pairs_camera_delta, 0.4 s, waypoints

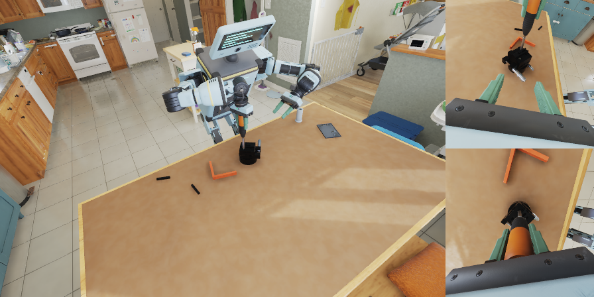R 99 -118 1100, 11 77 63, -69 -40 60, 36. L 312 -192 1194, -66 75 9, -49 -51 71, 60. Base. Camera 1617, -11 -77 -63

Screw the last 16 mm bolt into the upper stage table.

R: position x=+0 y=+3 z=+2 rotation rx=+0.1 ry=+0.0 rz=+0.0 grip=-10 | L: position x=+0 y=+0 z=+0 rotation rx=+0.0 ry=+0.1 rz=+0.1
